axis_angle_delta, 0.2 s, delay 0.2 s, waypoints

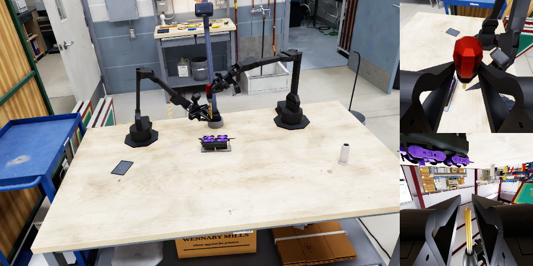R 173 -43 145, 76 63 -15, -64 77 -1, 16. L 176 -30 316, 7 -82 -57, -100 -8 -2, 30. Camera 1719 -132 1003, -85 1 -52, 7 99 -9

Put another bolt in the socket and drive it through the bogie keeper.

right position: 0.0 0.0 0.0; rotation: -0.01 -0.16 0.99 0.2; gripper: 1.6
left position: 0.0 0.0 0.5; rotation: -0.48 0.84 0.25 0.8; gripper: 2.1
